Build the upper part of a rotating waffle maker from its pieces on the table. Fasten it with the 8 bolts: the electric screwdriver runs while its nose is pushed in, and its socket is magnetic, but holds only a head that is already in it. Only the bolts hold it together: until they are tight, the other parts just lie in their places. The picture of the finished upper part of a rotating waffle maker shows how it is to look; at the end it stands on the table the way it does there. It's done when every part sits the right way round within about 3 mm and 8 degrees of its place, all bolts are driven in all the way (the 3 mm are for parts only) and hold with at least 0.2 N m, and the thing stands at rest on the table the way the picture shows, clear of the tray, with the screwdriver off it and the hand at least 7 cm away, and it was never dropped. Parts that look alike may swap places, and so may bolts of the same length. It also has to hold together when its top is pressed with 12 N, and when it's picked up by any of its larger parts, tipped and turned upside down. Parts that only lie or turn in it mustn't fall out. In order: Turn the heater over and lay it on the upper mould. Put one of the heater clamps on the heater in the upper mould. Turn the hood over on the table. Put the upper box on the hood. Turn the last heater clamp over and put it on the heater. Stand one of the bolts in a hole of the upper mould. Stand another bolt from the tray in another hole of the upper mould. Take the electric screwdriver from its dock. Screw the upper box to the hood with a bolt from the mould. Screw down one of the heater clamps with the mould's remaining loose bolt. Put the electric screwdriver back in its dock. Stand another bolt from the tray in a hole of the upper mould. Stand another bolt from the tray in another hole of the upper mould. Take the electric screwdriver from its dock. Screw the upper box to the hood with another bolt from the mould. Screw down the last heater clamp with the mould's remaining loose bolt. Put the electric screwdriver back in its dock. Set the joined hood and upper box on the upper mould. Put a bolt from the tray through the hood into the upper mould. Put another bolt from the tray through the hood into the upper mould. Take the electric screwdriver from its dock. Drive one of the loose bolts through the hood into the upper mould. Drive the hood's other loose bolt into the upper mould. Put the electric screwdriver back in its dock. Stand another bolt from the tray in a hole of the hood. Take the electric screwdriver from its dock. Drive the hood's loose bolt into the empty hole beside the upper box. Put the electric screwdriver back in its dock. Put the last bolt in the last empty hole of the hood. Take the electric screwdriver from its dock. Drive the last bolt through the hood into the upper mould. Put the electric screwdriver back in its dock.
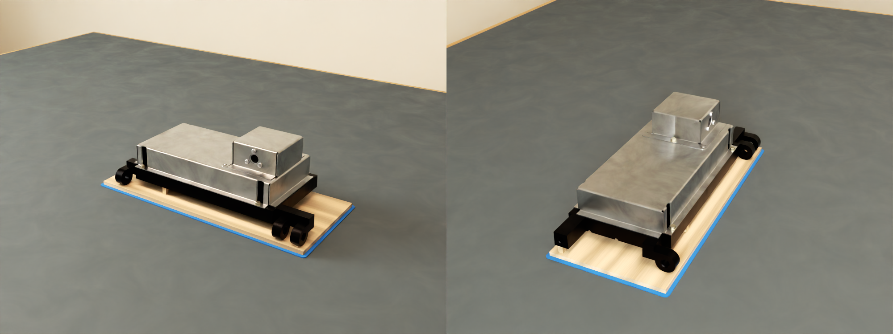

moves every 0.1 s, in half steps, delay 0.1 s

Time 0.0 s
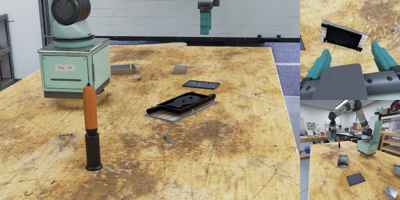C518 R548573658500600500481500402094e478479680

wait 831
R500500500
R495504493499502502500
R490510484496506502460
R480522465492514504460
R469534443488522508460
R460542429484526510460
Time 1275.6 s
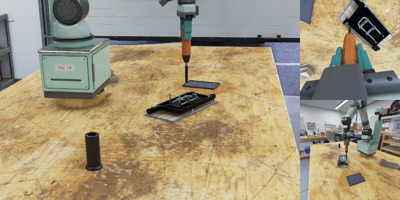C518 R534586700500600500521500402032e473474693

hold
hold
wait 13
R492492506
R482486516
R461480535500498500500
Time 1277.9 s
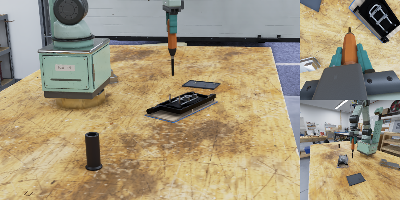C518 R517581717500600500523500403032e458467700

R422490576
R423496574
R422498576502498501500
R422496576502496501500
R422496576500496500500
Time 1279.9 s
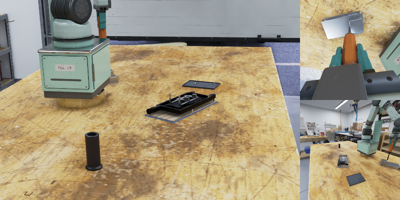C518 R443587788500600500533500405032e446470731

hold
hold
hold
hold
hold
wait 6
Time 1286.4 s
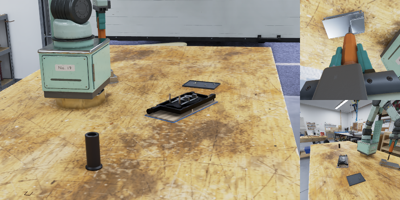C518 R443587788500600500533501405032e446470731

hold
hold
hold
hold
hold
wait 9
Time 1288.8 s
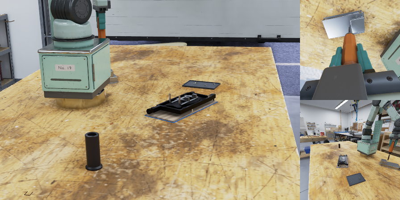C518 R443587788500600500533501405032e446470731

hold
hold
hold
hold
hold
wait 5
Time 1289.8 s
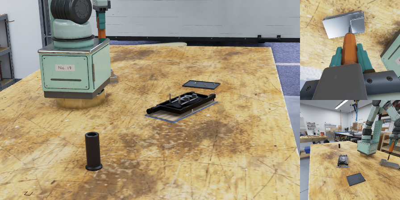C518 R443587788500600500533501405032e446470731

hold
hold
hold
hold
hold
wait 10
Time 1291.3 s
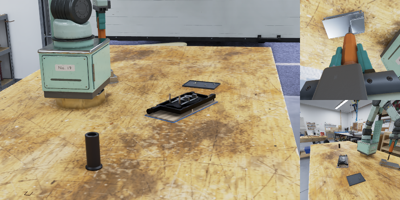C518 R443587788500600500533501405032e446470731

hold
hold
hold
hold
hold
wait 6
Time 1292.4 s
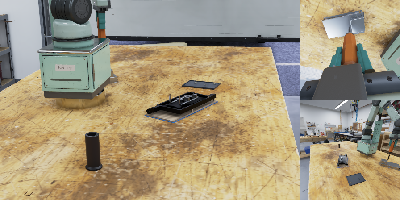C518 R443587788500600500533501405032e446470731

hold
hold
hold
hold
hold
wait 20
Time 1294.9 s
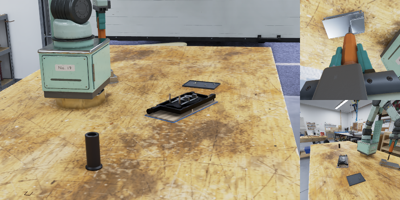C518 R443587788500600500533501405032e446470731

hold
hold
hold
hold
hold
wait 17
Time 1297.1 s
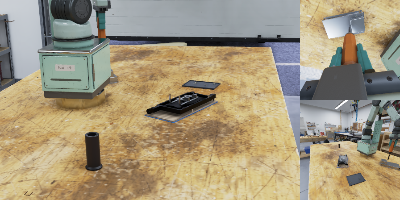C518 R443587788500600500533501405032e446470731

hold
hold
hold
hold
hold
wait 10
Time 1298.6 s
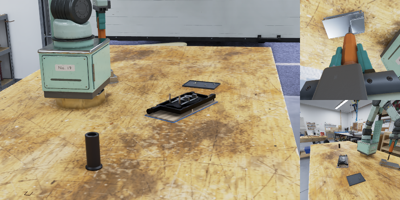C518 R443587788500600500533501405032e446470731

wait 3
R499500502
R497504503
R497510503
R497522503498500499500e513512519
R497528500
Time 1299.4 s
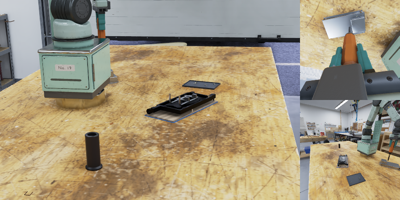C518 R443589789500600500533501405032e448472733

R497526500
R500518500
hold
hold
hold
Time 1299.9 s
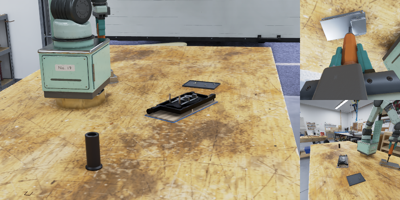C518 R442594789500600500533500406032e449474736

hold
hold
hold
hold
hold
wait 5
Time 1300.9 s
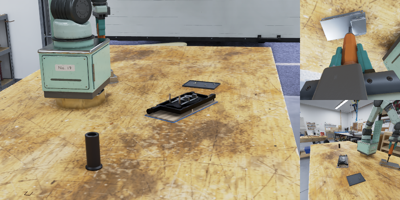C518 R443594789500600500533500406032e449474736

hold
hold
hold
hold
hold
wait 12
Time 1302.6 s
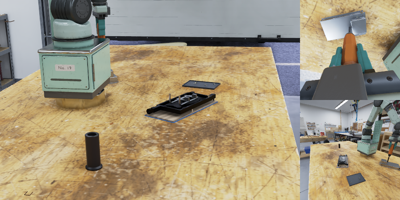C518 R443594789500600500533500406032e449474736

hold
hold
hold
hold
hold
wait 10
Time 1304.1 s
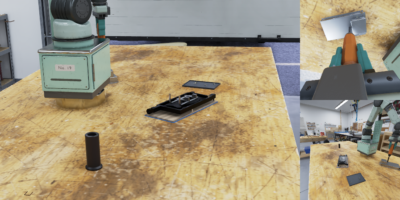C518 R443594789500600500533500406032e449474736

hold
hold
hold
hold
hold
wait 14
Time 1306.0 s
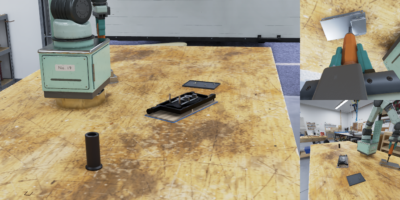C518 R443594789500600500533500406032e449474736

hold
hold
hold
hold
hold
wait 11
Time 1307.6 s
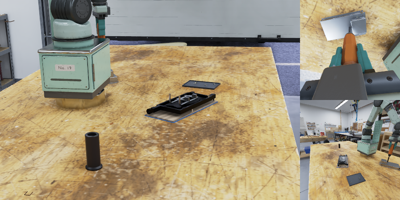C518 R443594789500600500533500406032e449474736

hold
hold
hold
hold
hold
hold
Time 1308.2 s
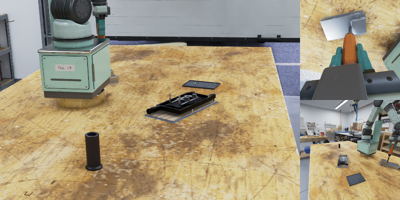C518 R443594789500600500533500406032e449474736

hold
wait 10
R501498498
R503498497497500500500
hold
hold
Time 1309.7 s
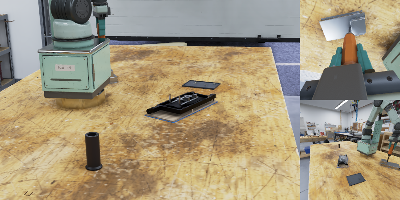C518 R443594788500600499533499406032e450474736

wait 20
R498498499501500498500
hold
hold
hold
hold
hold
hold
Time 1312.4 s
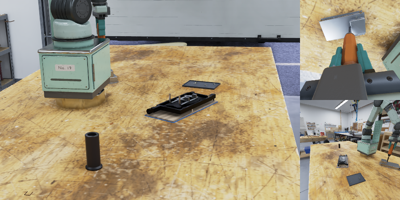C518 R443594788500600499533499406032e449474736

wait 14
R500502500
R500504500
R500506500
R500504500
R500506500
R498504499
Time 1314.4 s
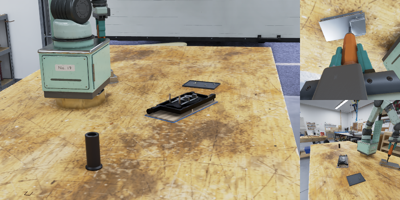C518 R443596788500600499533499405032e449474738

R500498500
hold
R500498500
hold
hold
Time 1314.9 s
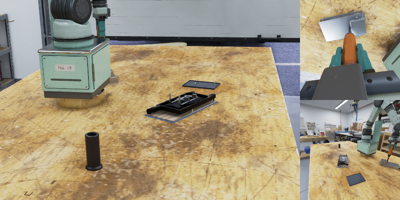C518 R443596788501600499533499406032e449474738

hold
hold
hold
hold
hold
R499498502
R497500503
R497500503
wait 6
R500502500
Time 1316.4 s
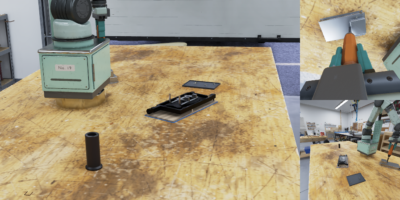C518 R442596789501600498533498406032e449475738

R500504497
R500506497
R500508500
R500510500
R500510500
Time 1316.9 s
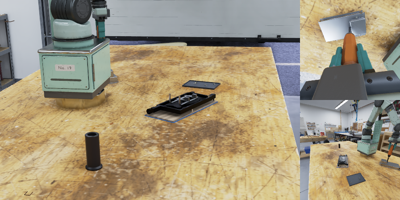C518 R442597788501600499533498406032e449475739

hold
R501508498
hold
hold
hold
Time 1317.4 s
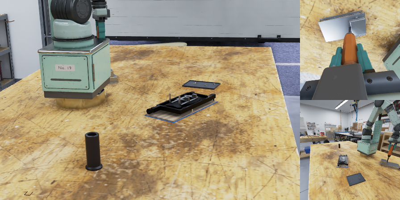C518 R442597788501600499533498406032e449475739

hold
R501508498
hold
hold
hold
